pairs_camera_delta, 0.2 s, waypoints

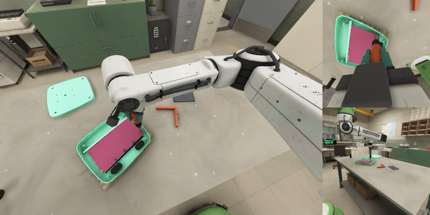R -107 43 462, -1 55 84, 98 15 -9, 30. Base. Head -20 56. Camera 1362, 0 -56 -83

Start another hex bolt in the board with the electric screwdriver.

position x=+1 y=+0 z=-3 rotation rx=-1.0 ry=+0.3 rz=-0.2 grip=-30
